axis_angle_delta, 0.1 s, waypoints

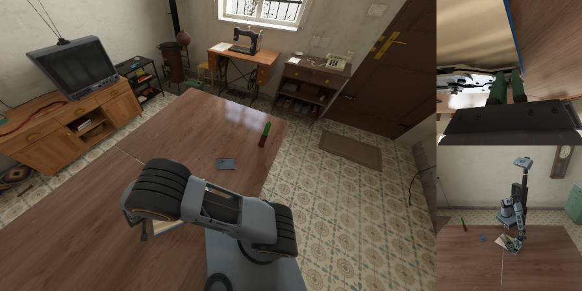R 251 438 49, 35 6 -94, -16 99 1, 14. Base. Camera 15 156 779, 61 -8 -78, -13 -99 0

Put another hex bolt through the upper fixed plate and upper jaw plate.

position: 0.0 0.0 -0.3; gripper: 0.8
base: 0.0 0.0 0.0
